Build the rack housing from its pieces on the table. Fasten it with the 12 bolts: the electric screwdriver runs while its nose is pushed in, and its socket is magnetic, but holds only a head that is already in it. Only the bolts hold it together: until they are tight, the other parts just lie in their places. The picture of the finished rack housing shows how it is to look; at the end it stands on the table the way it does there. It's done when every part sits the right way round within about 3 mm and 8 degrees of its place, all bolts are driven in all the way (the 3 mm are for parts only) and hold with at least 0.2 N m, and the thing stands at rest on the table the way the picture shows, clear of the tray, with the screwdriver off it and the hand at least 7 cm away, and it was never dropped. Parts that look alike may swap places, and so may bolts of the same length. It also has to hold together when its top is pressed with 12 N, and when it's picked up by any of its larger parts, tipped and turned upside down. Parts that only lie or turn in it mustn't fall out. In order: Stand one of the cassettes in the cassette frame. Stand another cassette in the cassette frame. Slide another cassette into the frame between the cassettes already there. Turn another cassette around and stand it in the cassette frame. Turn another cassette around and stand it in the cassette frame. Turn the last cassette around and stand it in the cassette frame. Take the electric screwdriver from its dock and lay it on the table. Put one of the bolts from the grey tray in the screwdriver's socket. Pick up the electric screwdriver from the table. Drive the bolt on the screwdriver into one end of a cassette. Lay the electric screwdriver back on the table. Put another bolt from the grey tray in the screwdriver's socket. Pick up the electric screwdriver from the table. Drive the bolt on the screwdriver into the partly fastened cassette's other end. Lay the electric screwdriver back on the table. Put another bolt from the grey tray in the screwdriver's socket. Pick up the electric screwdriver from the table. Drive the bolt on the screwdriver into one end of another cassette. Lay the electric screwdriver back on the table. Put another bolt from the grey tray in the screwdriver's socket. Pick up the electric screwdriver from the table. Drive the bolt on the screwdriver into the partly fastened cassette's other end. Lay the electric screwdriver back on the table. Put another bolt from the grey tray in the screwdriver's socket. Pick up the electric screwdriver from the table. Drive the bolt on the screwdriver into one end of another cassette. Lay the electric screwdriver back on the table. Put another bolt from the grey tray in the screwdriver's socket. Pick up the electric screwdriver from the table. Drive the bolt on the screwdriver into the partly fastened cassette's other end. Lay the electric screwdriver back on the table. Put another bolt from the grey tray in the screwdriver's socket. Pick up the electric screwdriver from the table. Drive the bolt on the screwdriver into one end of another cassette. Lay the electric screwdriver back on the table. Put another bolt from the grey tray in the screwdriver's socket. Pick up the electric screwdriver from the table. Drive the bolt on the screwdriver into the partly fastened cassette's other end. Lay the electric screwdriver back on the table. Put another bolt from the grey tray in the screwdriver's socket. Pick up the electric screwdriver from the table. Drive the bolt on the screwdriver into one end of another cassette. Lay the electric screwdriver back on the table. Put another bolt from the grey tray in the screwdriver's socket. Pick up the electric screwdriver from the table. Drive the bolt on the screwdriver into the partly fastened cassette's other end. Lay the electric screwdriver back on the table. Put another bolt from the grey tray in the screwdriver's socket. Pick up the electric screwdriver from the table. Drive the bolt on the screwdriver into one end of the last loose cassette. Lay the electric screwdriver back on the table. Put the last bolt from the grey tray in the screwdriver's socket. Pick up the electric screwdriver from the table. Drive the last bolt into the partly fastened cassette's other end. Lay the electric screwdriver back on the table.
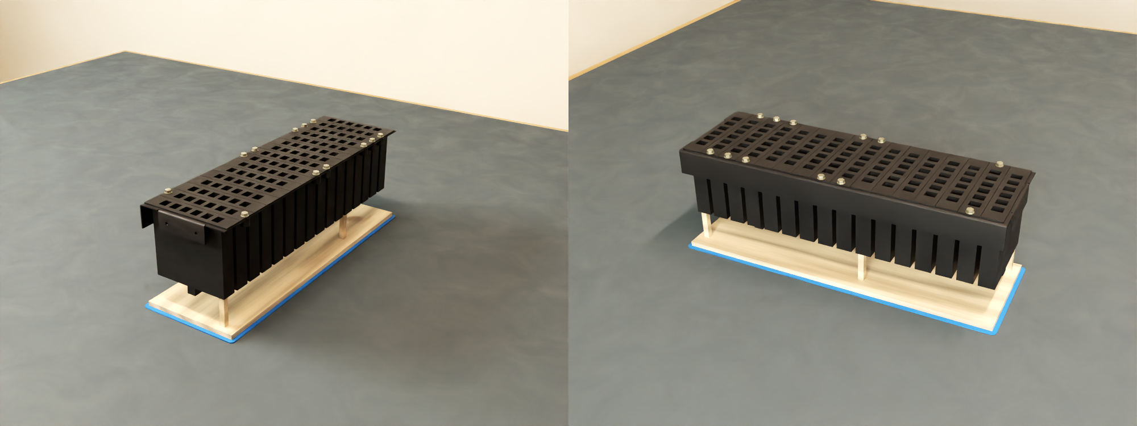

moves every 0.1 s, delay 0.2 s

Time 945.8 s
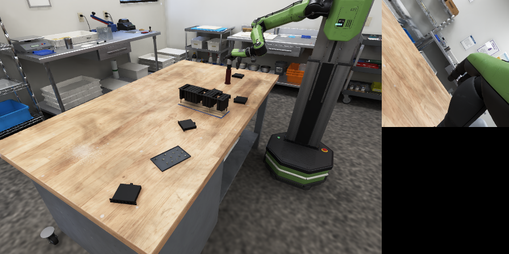C533 R567604613469582548414455522069t515490623i515604624m506544574r490540566e619551654

B540500500
B545500500
B549500500
B554500500
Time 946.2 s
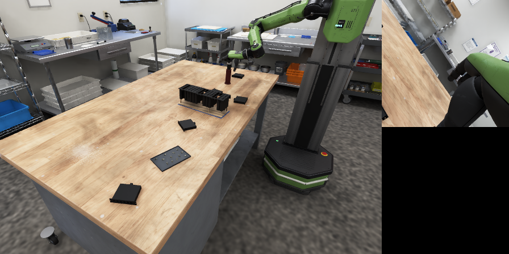C533 R559604600469582548413455522069t515490623i515604624m506544574r490540566e611551642

B558500500
B562500500
B565500500
B567500500
